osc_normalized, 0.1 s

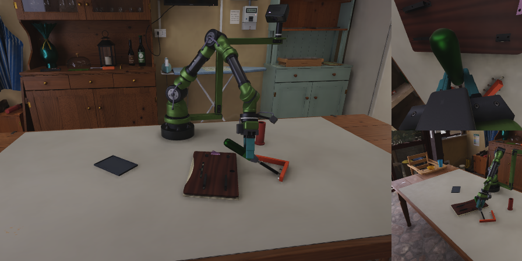R 416 231 69, 37 -7 -93, -92 14 -37, 32. Camera 1257 -93 507, -92 14 -36, 15 99 0

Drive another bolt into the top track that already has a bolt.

[-0.004, 0.008, -0.003, 0.000, 0.000, 0.000, 0.52]
